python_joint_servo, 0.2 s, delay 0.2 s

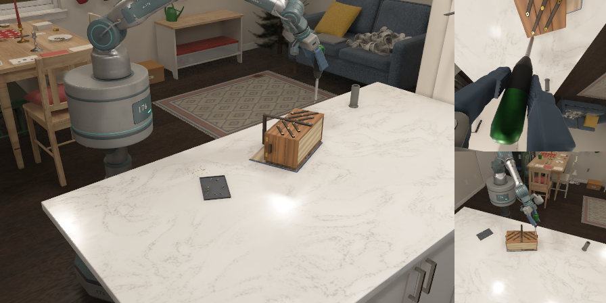R joints -12 55 59 28 43 -52, 818 255 1105, 34 40 -85, -74 67 2, 36. Torso joints 305. Base. Camera 1124 -1556 1674, -31 83 -47, 94 35 -1
arm.servo_j([-0.216, 0.953, 1.032, 0.490, 0.749, -0.902])
arm.gripper.move(0.036)
torso.move(0.305)
base.move(0.000, 0.000, 0.000)

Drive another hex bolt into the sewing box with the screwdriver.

arm.servo_j([-0.231, 1.010, 1.001, 0.500, 0.717, -0.937])
arm.gripper.move(0.000)
base.move(0.000, 0.000, 0.001)
